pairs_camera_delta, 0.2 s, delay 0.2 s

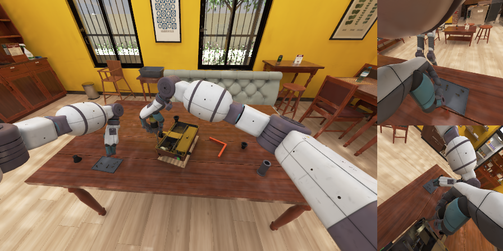R -180 16 665, 5 73 68, -100 4 3, 22, tips 21 31 152, 34 75 154, 8 73 154. L -472 161 741, -36 83 43, -53 -56 63, 1, tips 24 -42 134, 27 -74 136, 9 -54 92. Base. Head 0 38. Camera 663, 0 -79 -62

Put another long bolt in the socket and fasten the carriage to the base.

R: position x=+0 y=-1 z=-1 grip=-15 thumb thumb_x=+1 thumb_y=+21 thumb_z=-6 index index_x=-2 index_y=-12 index_z=-4 middle middle_x=+1 middle_y=-6 middle_z=-3 | L: position x=-14 y=+17 z=-2 rotation rx=+0.4 ry=+15.0 rz=+6.9 grip=+1 thumb thumb_x=+0 thumb_y=+0 thumb_z=+0 index index_x=+0 index_y=+0 index_z=+0 middle middle_x=-1 middle_y=+0 middle_z=+0 | base forward=+0 left=+0 turn_left=+0.0 | head pan=-0.1 tilt=+0.2
